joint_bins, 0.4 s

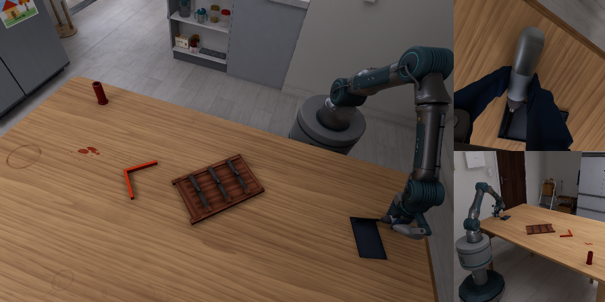R joints -19 34 98 20 49 81, 551 249 34, -7 25 -97, 97 25 0, 29. Torso joints 11. Base. Camera 1109 -304 887, -60 -12 -79, -31 95 9

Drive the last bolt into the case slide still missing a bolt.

129 128 128 127 129 128 1 128 128 128 128
